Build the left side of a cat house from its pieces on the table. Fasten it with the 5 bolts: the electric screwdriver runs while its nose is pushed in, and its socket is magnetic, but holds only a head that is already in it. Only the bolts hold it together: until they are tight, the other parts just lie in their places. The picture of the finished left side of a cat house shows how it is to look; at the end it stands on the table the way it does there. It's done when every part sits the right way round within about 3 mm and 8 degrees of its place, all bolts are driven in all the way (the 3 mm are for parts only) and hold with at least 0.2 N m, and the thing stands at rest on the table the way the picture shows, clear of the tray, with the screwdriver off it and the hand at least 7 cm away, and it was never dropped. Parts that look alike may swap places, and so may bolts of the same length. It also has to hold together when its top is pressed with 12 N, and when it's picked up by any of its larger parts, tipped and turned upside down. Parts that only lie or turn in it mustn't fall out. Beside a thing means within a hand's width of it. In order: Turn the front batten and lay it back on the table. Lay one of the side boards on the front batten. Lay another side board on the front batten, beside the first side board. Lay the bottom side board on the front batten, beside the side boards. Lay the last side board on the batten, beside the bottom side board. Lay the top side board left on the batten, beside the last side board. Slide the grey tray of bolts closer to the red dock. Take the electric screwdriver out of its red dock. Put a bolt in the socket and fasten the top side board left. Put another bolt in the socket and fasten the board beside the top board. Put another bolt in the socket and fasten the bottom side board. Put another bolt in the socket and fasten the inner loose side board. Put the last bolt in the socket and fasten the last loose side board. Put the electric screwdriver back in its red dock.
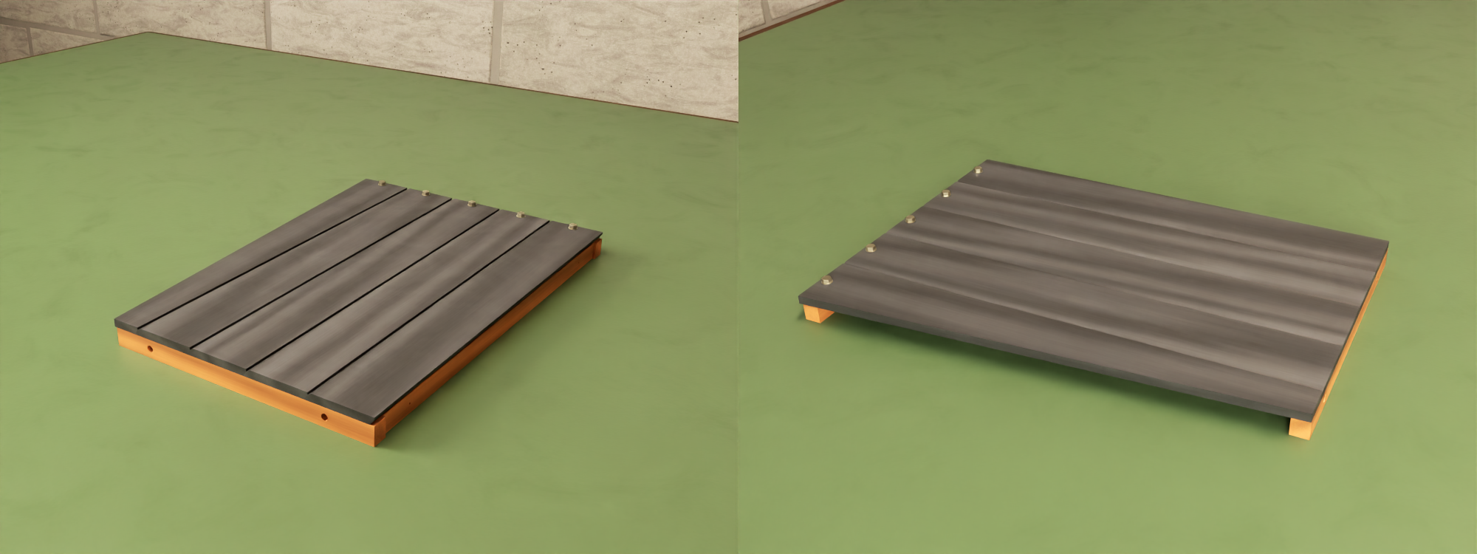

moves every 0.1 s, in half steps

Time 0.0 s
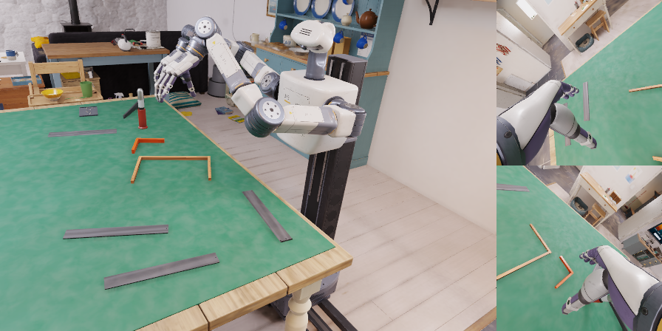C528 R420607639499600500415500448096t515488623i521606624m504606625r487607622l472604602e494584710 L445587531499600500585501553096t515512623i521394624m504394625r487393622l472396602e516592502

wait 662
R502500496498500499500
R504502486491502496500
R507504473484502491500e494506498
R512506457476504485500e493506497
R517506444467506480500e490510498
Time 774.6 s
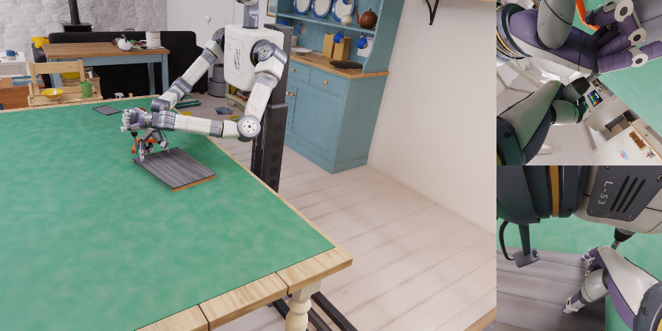C528 R409674590539584463418514445070t515488623i516602624m507543574r490541565l479539560e417633706 L374641588405511472527488404000t535436603i520462568m506463568r491467563l478468560e505637591

hold
Lr499491492
hold
hold
Lr498491493l499490488
hold
hold
hold
hold
Ri498489502
hold
hold
Lm500492488
Lr499491492
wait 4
Ri497489502
hold
hold
Ri498489502
hold
hold
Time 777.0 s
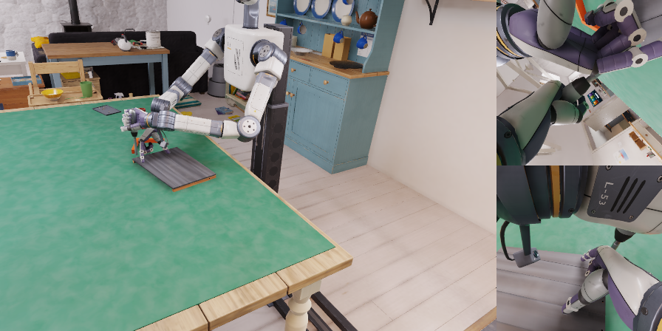C528 R409674590539584463418514445070t515488623i515602624m507543574r490541565l479539560e417633705 L374641588405511472527488404000t535436603i520462568m506463568r491467563l478468560e505637591

hold
Lr499491493
hold
Lm500492489
hold
hold
hold
hold
hold
Ri499489502
hold
hold
hold
hold
Lm499492489
hold
hold
hold
hold
Lm500492489
hold
hold
hold
hold
hold
hold
Ri498490502
hold
hold
hold
hold
hold
Lm500492489
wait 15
Ri497489502
hold
hold
hold
hold
hold
Ri498489502
hold
hold
hold
hold
hold
Ri499490502
hold
hold
hold
hold
hold
hold
hold
hold
hold
hold
hold
Ll499490489
hold
hold
hold
Ll499490488
hold
hold
hold
hold
Lr499491492
Ri498490502
hold
hold
hold
hold
hold
hold
Li502492487
hold
hold
hold
Li501492487
hold
hold
hold
Ll500490487
hold
Li500492488
Lr499491493
hold
hold
Ll499490488
hold
hold
hold
hold
hold
hold
hold
Ri497490502 Li501492488
hold
R506514502 L499498497
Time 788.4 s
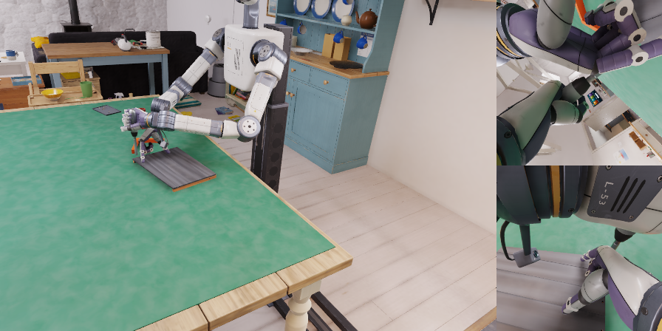C528 R409674590539584463418514445069t515488623i515601625m507543574r490541565l479539560e417633706 L374641588405511472527488404000t535436603i520462568m505463568r491467563l478468560e505637591

R506510502 L498492499
R505502504 L498484499
R507488505i498490502 L500474500
R511472511t500509501i500487501 L501466498
R517454516t500511501i502492495 L502464501
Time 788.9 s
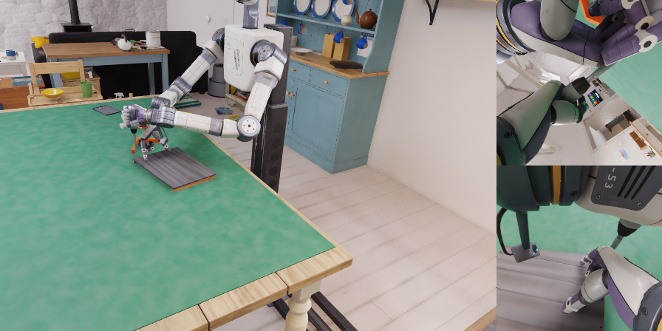C528 R410671591541584464418516445062t515490624i513590627m507543574r490541565l479539560e416632706 L374636588405511472527488404000t535436603i520462568m505463568r491467563l478468560e504636589

R524450525t500513501i502496494e483496519 L502470501
R529454530t500511497i501495485 L500478500
R529462530t500512490i501492485 L500488500
R523474523t501513483i502491488 L500496500
R515484515t501509485i502490495
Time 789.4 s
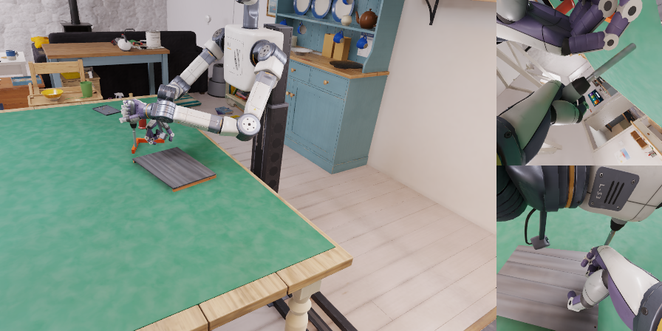C528 R416661597541584464418517445033t516511615i516577609m507543574r490541565l479539560e413633711 L374631588405511472527488404000t535436603i520462568m505463568r491467563l478468560e504634587

Rt501511491i501491499
Rt501510497i501489500
R500500500t501512499i500495500
Rt501509500i501496500
hold
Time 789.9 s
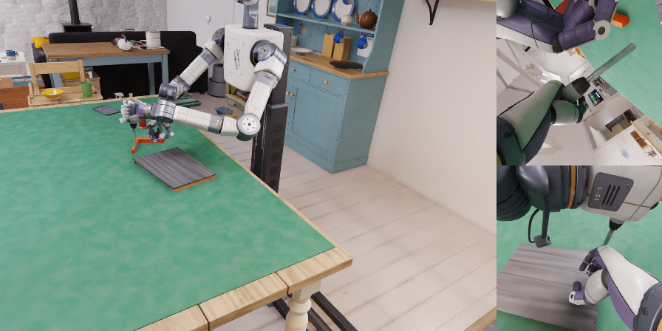C528 R417660598541584465418517445012t517527606i517565608m507543574r490541565l479539560e413633712 L374631588405511472527488404000t535436603i520462568m505463568r491467563l478468560e504634587

Rt499497499i501495498m500500499
Rt500502497i502490495m500500497r500500498l500500498
Rt500509495i502486493r500500497l501500497
Ri501491496m500500497
Rt500499502i498509504m499500502r500500502l500500502
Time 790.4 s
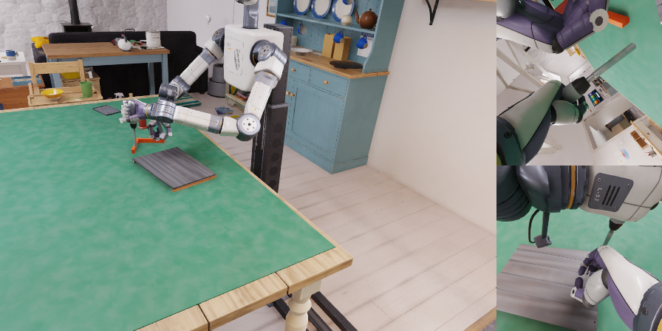C528 R417660598541584465418517445000t517534603i520553602m507543571r490541563l479539557e413633712 L374631588405511472527488404000t535436603i520462568m505463568r491467563l478468560e504634587

Rt500495504r500500502l500500502 B500496500
Ri498510505m500500502r500500502 B500485500
Rm500500501r500500501l500500501 B500470500
B500456500
B500446500
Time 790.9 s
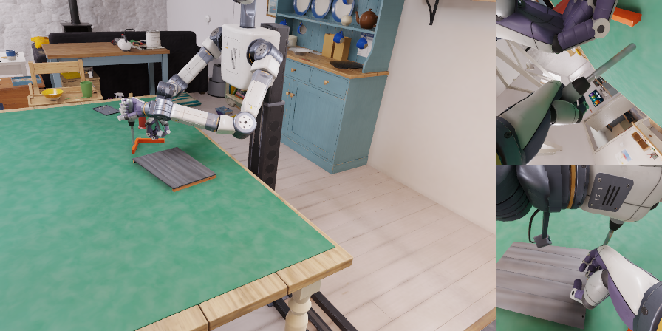C528 R413660604541584465418517445007t517531606i518563608m506543573r490541565l479539559e408633721 L370631594405511472527489404000t535436603i520462568m505463568r491467563l478468560e498634597

B500441500
B500439501
B500443501
R503500499 B500449500
B500460500
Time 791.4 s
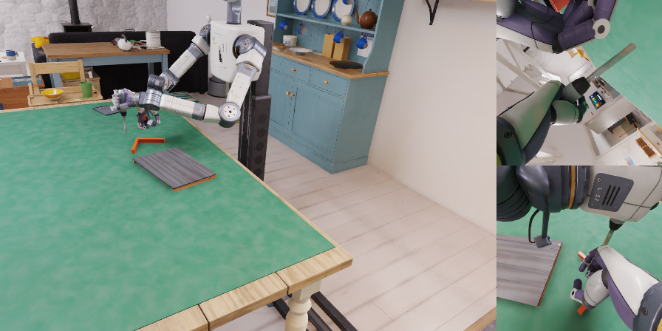C528 R395660634541584465418517445008t517531606i518563608m506543574r490541566l479539560e391633747 L352631624405511472527488404000t535436603i520462568m505463568r491467563l478468560e482634623

B500474500
B500489500
hold
hold
hold
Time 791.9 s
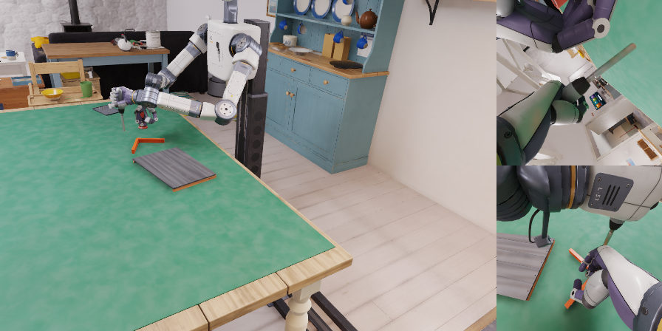C528 R392660639541584465418517445008t517531606i518563608m506543574r490541566l479539560e388633753 L349631629405511472527488404000t535436603i520462568m505463568r491467563l478468560e479634629

hold
hold
hold
Lr498491493
hold
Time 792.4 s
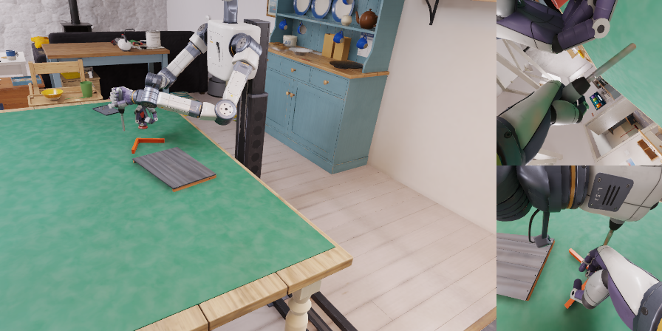C528 R392660639541584465418517445008t517531606i518563608m506543574r490541566l479539560e388633753 L348631629405511472527488404000t535436603i520462568m505463568r491467563l478468560e479634629

hold
Lr499491493
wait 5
Ll499490489
hold
hold
R497500503500502500500
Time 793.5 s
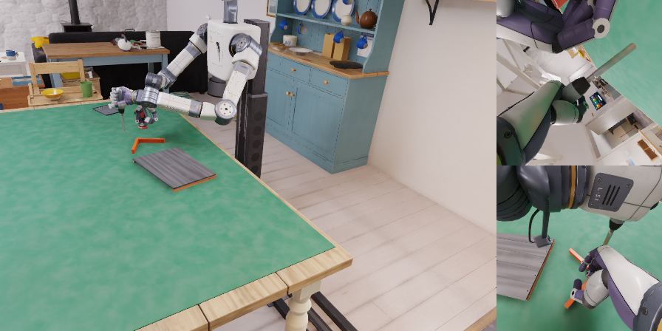C528 R392660639541584465418517445008t517531606i518563608m506543574r490541566l479539560e388633753 L348631629405511472527488404000t535436603i520462568m505463568r490467563l478468560e479634629

R489498506500506500500
R477498514502510501500
R460496522504518500500
R445494531504526500500 Ll500490488
R430492542506532501500
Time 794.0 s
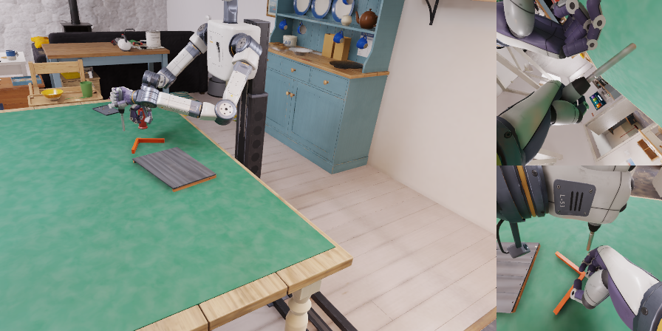C528 R382659644536585461411518459008t517531606i518563608m506543574r490541566l479539560e387633755 L348631629405511472527488404000t535436603i520462568m505463568r490467563l478468560e479634629

R422492545506534501500
R419492546507536499500e482490521
R419494546507538499500 Li502492488r500491492
R419492546508538501500
R421492547508538501500 Ll499490488
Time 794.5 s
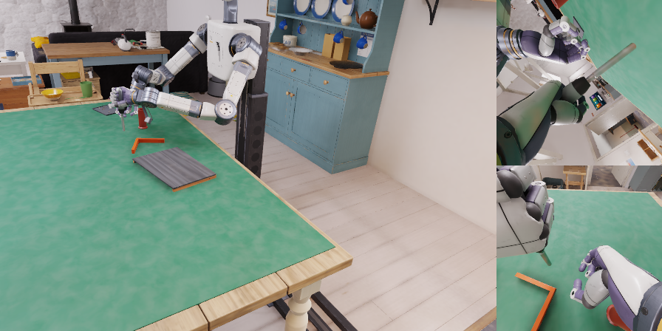C528 R363657655524587457403520487008t517531606i518563608m506543574r490541566l479539560e383631761 L348631629405511472527488404000t535436603i521462568m505463568r491467563l478468560e479634629

R425492548508538501500
R429496550509538499500 Li501492488
R433500554509538499500e487490514 Lr499491493
R440504559506538501500
R447508562506538501500 Lr498491493
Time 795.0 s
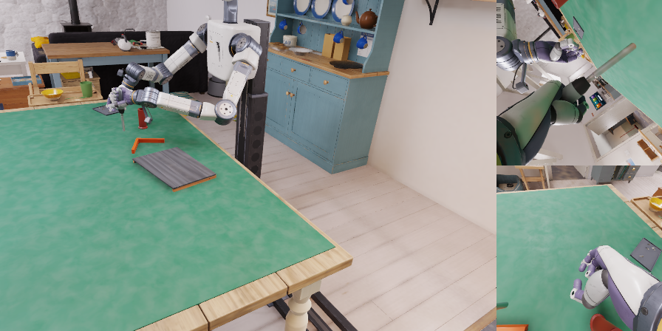C528 R343657670508590457405520524008t517531606i518563608m506543574r490541566l479539560e381630764 L348631629405511472527488404000t535436603i520462568m505463568r491467563l478468560e479634629

R451512564508540501500
R453512565508540501500 Li500492488
R452514567509538499500e495498517
R451512568509538499500
R450510566508538501500
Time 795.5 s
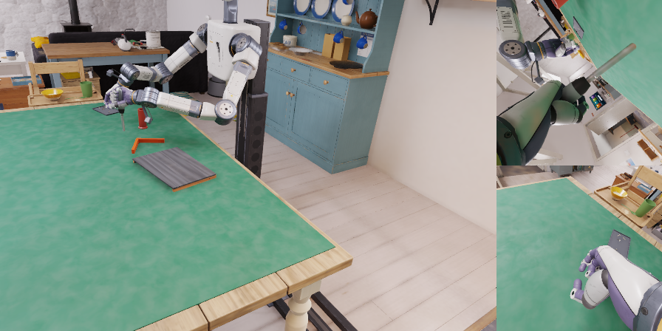C528 R330660687495593463418517555008t517531606i518563608m506543574r490541566l479539560e380630768 L348631629405511472527488404000t535436603i520462568m505463568r490467563l478468560e479634629

R453510565506538501500
R450512566507540499500
R450512566509540499500e491490507
R452512567508538501500
R457514571508538501500 Lr499491492
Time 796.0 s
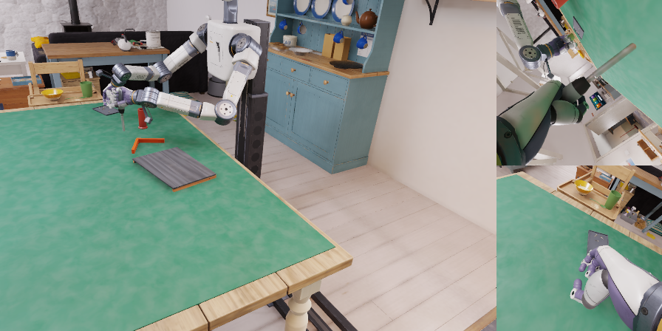C528 R317663704483595472442513580008t517531606i518563608m506543574r490541566l479539560e378629770 L348631629405511472527488404000t535436603i520462568m505463568r490467563l478468560e479634629

R465518572507538499500
R472522575507538499500
R478526578508538501500
R481530581508538501500 Li501492488
R482532584508538501500e500500520
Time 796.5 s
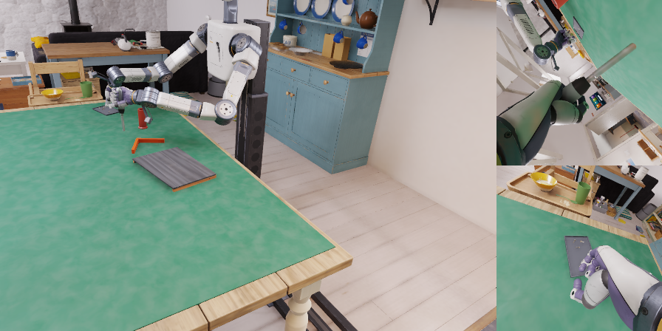C528 R311670724476596485471508595008t517531606i518563608m506543574r490541566l479539560e379629773 L348631629405511472527488404000t535436603i520462568m505463568r491467563l478468560e479634629

R484530584507538499500 Ll499491487
R485530585507538499500
R484530582507538499500
R484528578508536501500
R486526568506532501500
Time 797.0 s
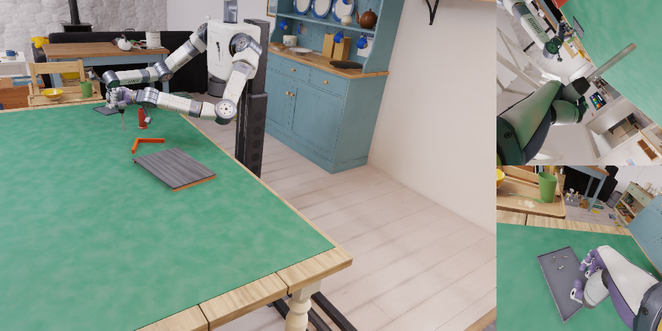C528 R306677746474597499503502600008t517531606i518563608m506543574r490541566l479539560e379629777 L348631629405511472527488404000t535436603i520462568m505463568r491467563l478469559e479634629

R489520556506524501500
R492514540504518500500
R493506525502512501500
hold
Ll500490488
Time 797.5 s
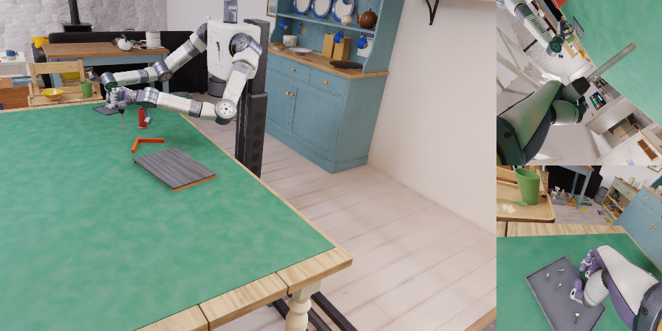C528 R305680753474596504515500599008t517531606i518563608m506543574r490541566l479539560e378629777 L348631629405511472527488404000t535436603i520462568m505463568r491467563l478469559e479634629

R502502501
Lr499491493
R500500500
hold
hold
hold
hold
hold
hold
hold
hold
Ll499490488
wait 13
Lm499492490
hold
hold
hold
hold
Lm500492489
hold
hold
hold
Li502492488
hold
Lm500492489
hold
hold
Li501491489
hold
hold
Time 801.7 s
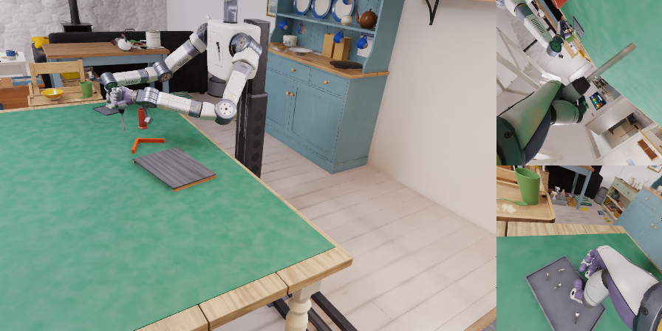C528 R305680753474596504515500599008t517531606i518563608m506543574r490541566l479539560e378629777 L348631629405511472527488404000t535436603i520462568m505463568r491467563l478468560e479634629

hold
Li500492488
hold
hold
hold
hold
Li501492488
Ll500490488
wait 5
R497500501
R488500503
R473502506501502498500
R458506506501504498500
R456508505500504500500
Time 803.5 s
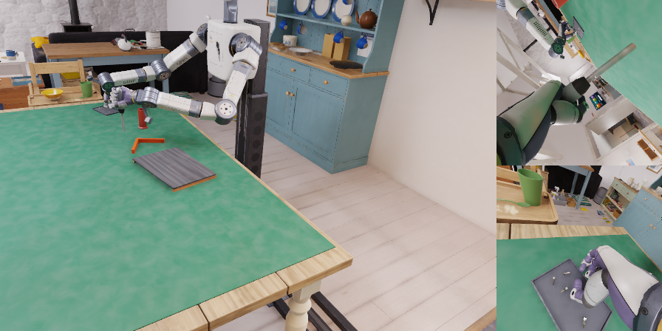C528 R300681754475597505516499599008t517531606i518563608m506543574r490541566l479539560e376626773 L348631629405511472527488404000t535436603i520462568m505463568r491467563l478468560e479634629

R467512506 Li501492487l499490489
R483516504
R494516504
R497514501 Lm500492488
R500510500
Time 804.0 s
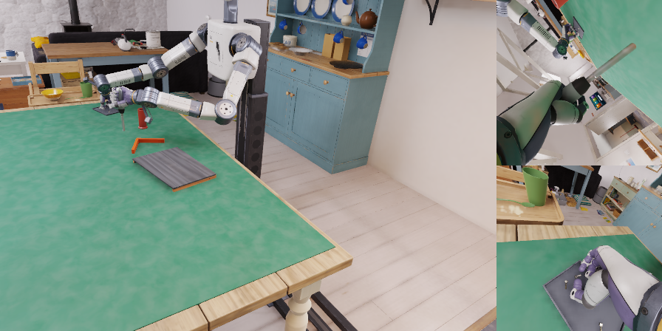C528 R295683755475597505517499599007t517531606i518563608m506543574r490541566l479539560e374622768 L349631629405511472527488404000t535436603i520462568m505463568r491467563l478468560e479634629

R500510500500500500500 Ll499490488
R500510500
Rt500504500i500496500
Rt500502499i500498499
Rt501504498i501496498m500500498r500500498l500501498
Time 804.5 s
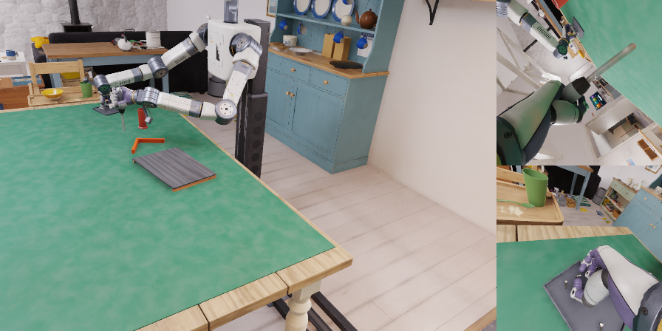C528 R295683755474596506517498598005t517533606i518563608m506543574r490541566l479539560e374622767 L349631629405511472527488404000t535436603i520462568m505463568r491467563l478468560e479634629

Rt501504498i501495498m500500497r500500497l501500497
Rm500500497l501501497
R498502499500500500500m500500497r500500497l501501497
Rt500502500m500500497r500500497
Ri500497500m500500497l500500498
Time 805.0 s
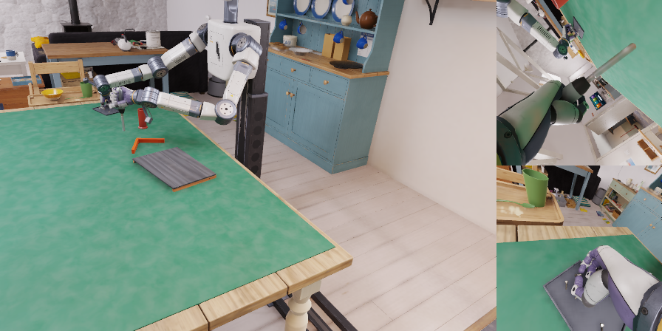C528 R295684755474596507517498598000t518537604i519558606m506543569r490541561l479540555e374622767 L348631629405511472527488404000t535436603i520462568m505463568r491467563l478468560e479634629

Rt500502500m500500497r500500497l500500498
Rt500502499i500498500m500500497l500500498
Rt499497502i499503502m500500503r500500502l500499502
Ri499504503
Rr500500503 Lr500491493
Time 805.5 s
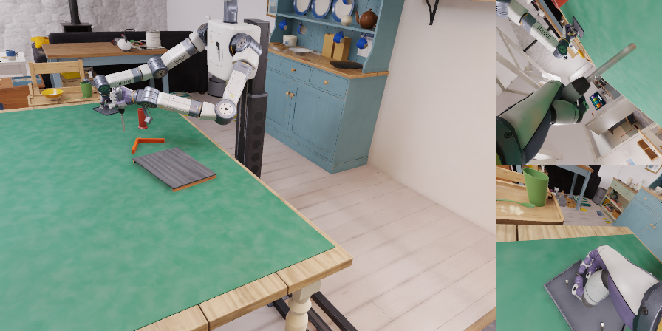C528 R295684755474596506517498599000t518537606i519557607m506543569r490540561l479539556e374622767 L348631629405511472527488404000t535436603i520462568m505463568r491467563l478468560e479634629

Rm500500502r500500502l500500502
R501504503t500498501m500500502r500500502
R504506502498500499500i500503501m500500502r500500502l500500502 Lr499491493
R504508502m500500502r500500502
Rm500500502r500500502l500500502
R502508501498502499500t499502500i499500501m500501503 Ll499490487
Rt500502499i500499499m500501501
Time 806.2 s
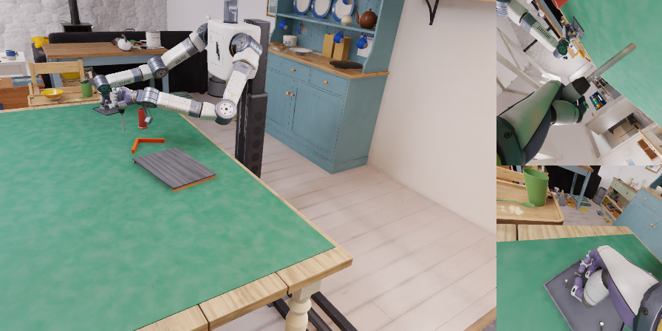C528 R295684755474597506517498599000t518535606i519558607m506543573r490540565l478539559e374622767 L349631629405511472527488404000t535436603i520462568m506463568r491467563l478468560e479634629

Rt500504498i500496498m500501498r500500498l501500498
Rt501505498i501496498m500500497r500500497 Lr498491493
R501506503m500500497l501501497
Rm500500497r500500497l501500497
R501504503i500498500m500500497r500500497
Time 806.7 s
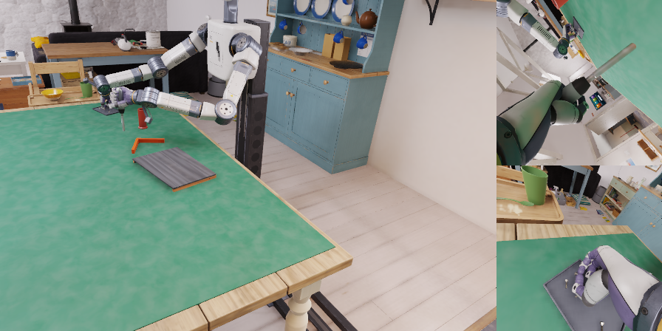C528 R296684755475597505518499598000t518540604i520554605m506543571r490540563l479540557e374622767 L348631629405511472527488404000t535436603i520462568m506463568r491467563l478468560e479634629

Rt500502500m500500497l500500498
Rm500500497r500500497l500500498
Rt500503499i500498499m500500497l500500498
Ri500497499m500500497r500501497l500501498 Lr499491492
Rm500500497l500501498
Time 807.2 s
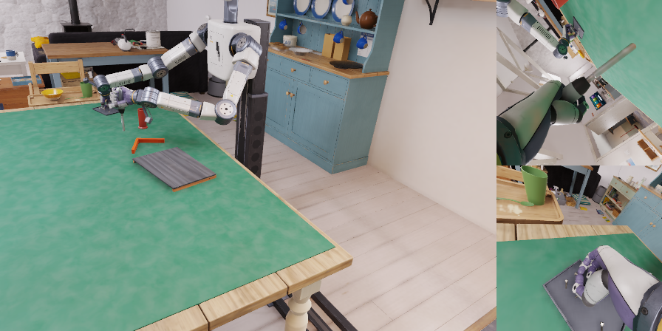C528 R295684755475597505518499598000t518540604i519554606m507544565r490540558l479540553e374622767 L348631629405511472527488404000t535436603i520462568m506463568r491467563l478468560e479634629

Rm500501498
Rr500501499l500501499 Ll500490488
Rm500501499
Lm500492489
Rr499501499
Lr499491493
Rt500507497i501494497m500500501r500501500
Rt501513493i502489493
Rt502514492i503488492
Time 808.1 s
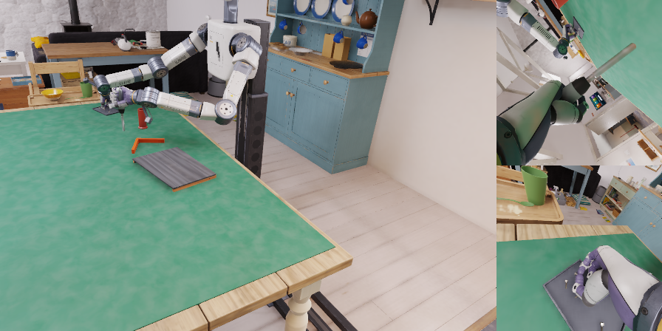C528 R296684755475597505518499598000t518541604i519554606m507545563r490542557l478541551e374622767 L348631629405511472527488404000t535436603i520462568m506463568r491467563l478468560e479634629

Rt502514492i503487492 Ll499490488
R500502500m500500499r499501499
R500496500
R500490500
R500480500t502514491
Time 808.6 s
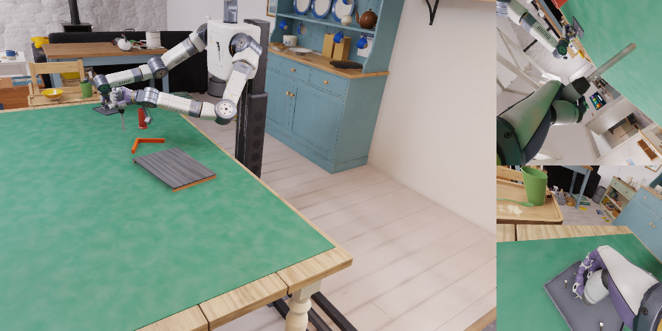C528 R296684755475597506518499598000t518541605i519554607m507545563r490543556l478541551e374622768 L348631629405511472527488404000t535436603i520462568m506463568r491467563l478468560e479634629

R502474501
R502468501
R499466502
R499464502 Lm499492489
R500472500
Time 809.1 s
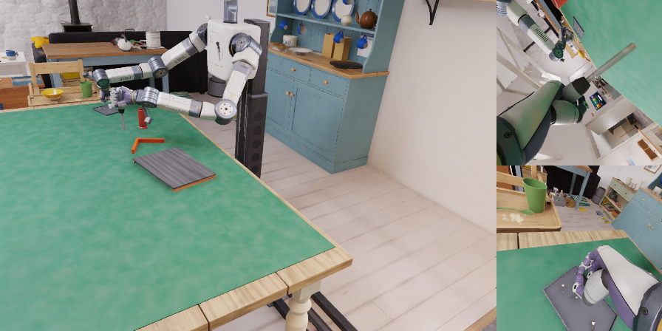C528 R296675755475597505518499598000t518541605i519554607m507545563r490543556l478541551e373622771 L348631629405511472527488404000t535436603i520462568m505463568r491467563l478468560e479634629

R500486500
R500496500
Lm500492489
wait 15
Lm500492489
hold
hold
hold
hold
Ri503486491
hold
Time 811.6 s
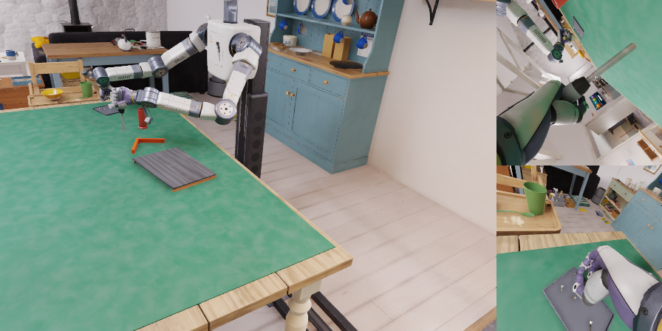C528 R296674755475597505518499598000t518541605i519554607m507545563r490543556l478541551e373621772 L348631629405511472527488404000t535436603i520462568m505463568r491467563l478468560e479634629

hold
hold
Ri503487490
hold
hold
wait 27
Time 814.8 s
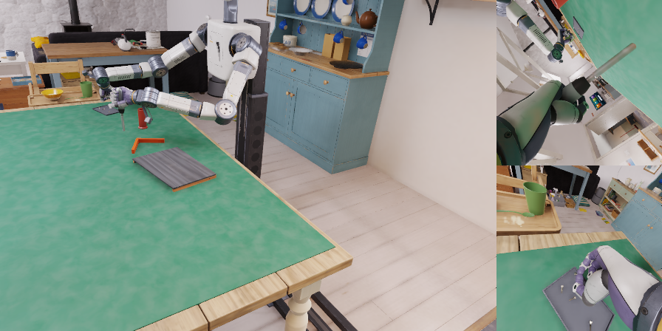C528 R296674755475597505518499598000t518541605i519553607m507545563r490543556l478541551e373621772 L348631629405511472527488404000t535436603i520462568m505463568r491467563l478468560e479634629

R503498497497496501500 L502500501502500496500
R505498493496492500500 L506500502501500492500
R511496489494486499500 L511498505503498484500
R515494480492480499500 L514496508505498478500
R522496474488474497500 L518496510505494472500
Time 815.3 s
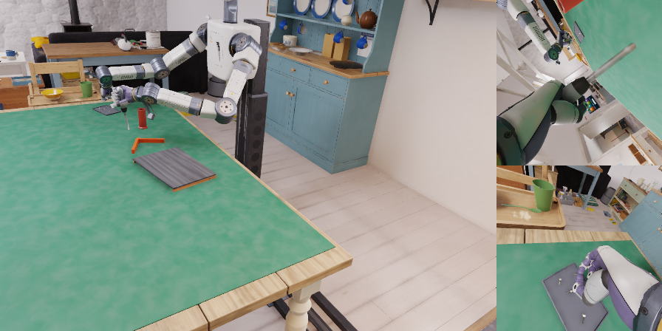C528 R298673752475597498507504600000t518541605i519553607m507545563r490543556l478541551e375625776 L351632630407522471527487404000t535436603i520462568m505463568r491467563l478468560e480631626

R524494469484468496500 L521500511508492466500
R527494468484464497500 L522500514509486465500
R526492465484464497500 L522500514508480466500
R528494466484464497500e511512540 L520498515506476470500
R528492466483464495500 L519500512505472472500
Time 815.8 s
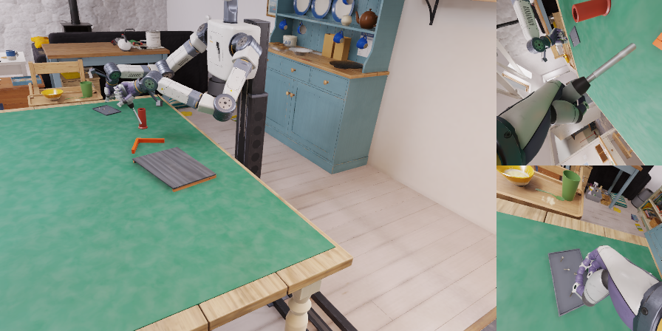C528 R305671742482596478477518596000t518541605i519553607m507545563r490543556l478541551e379629785 L357633633422548460537484409000t535436603i520462568m505463568r491467563l478468560e478627622

R527494468483464495500 L518500514506470476500
R523492466482464497500 L518500514505466483500
R523494466484464497500t501514491 L516502513505464487500
R524492465484464497500 L516502513507464490500
R526494465484464497500 L515502511507464494500
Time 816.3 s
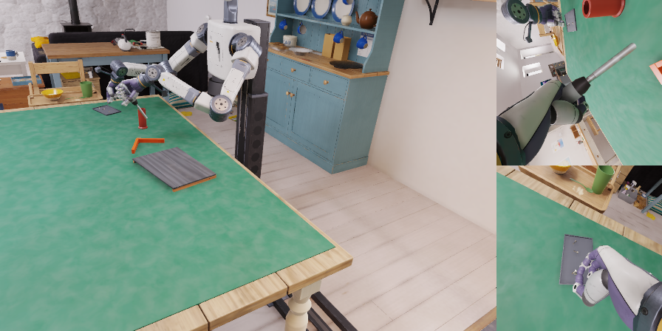C528 R311670733494592461450532580000t518541605i519553607m507545563r490543556l478541551e382632793 L361634636443559443560483422000t535436603i520462568m505463568r491467563l478468560e474629626

R524492465484464497500 L515502511505462498500
R526494465484464497500 L515504511506460501500
R524494465482464497500 L514502513506460502500
R524494465483464495500 L512502512506462507500
R524494465484464496500 L513502510505462509500
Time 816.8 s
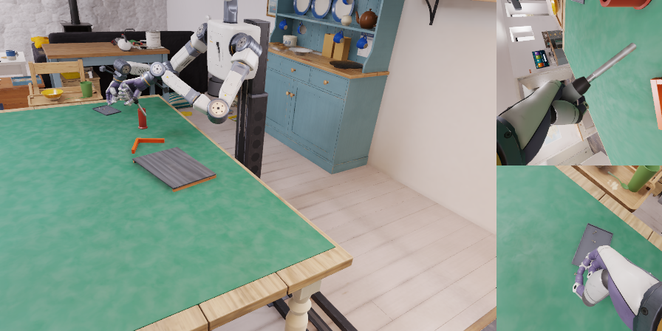C528 R318668723512585449429543556000t518541605i519553607m507545563r490543556l478541551e384633797 L365635638463560430583488446000t535436603i520462568m505463568r491467563l478468560e471635634

R525494463484464497500 L513502510506464511500
R525494463482466497500e502498510 L513502510507464514500
R524494465482466497500 L511502509506466516500e500532550
R524494465484464497500 L512502507506466518500
R526496463484464497500 L512502507505468519500e502522536
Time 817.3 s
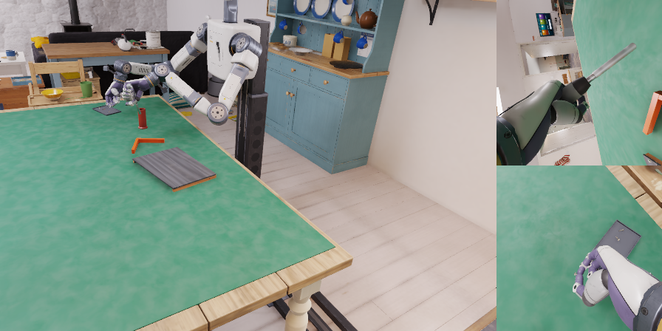C528 R325666714529578444418551528000t518541605i519553607m507545563r490543556l478541551e384633798 L368636639476561424595501470000t535436603i520462568m505463568r491467563l478468559e471643645

R525494463484464497500 L512502507505468519500e503510514
R525494463484464497500 L512502507506468522500
R523494462484464497500 L510502507505470524500e503510514
R523494462483464495500 L512504507507470525500e503506508
R523492462483466495500 L511502505506472527500e501500498
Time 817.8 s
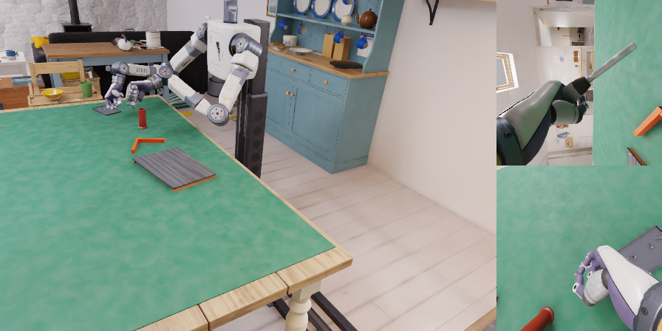C528 R332664704551568446417555491000t518541605i519553607m507545563r490543556l478541551e384633795 L372636641485560422597524500000t535436603i520462568m505463568r491467563l478468559e472645649

R524494460484464497500 L511502505507474525500e499498497
R525496461484464497500 L508502506504478521500
R525494461484464497500 L507500505504482517500e496502509
R525494461484464497500 L505500504504488510500
R525494463484466497500 L504498502502494505500
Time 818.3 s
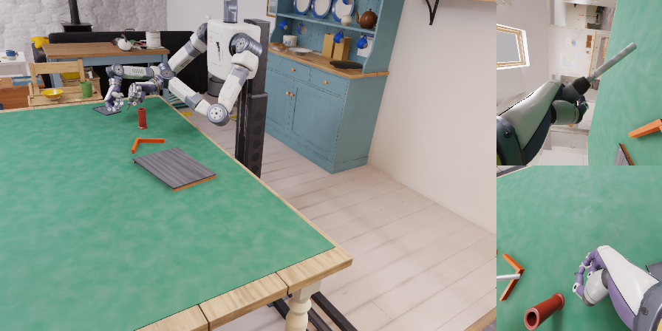C528 R339663694568559456426553458000t518541605i519553607m507545563r490543556l478541551e382633787 L374637642488561421591538516000t535436603i520462568m505463568r491467563l478468559e471646650

R525494461484466496500
R526494459484464496500
R524494458484464497500 L500500500502500501500
R524494458482464497500
R526494459484464497500
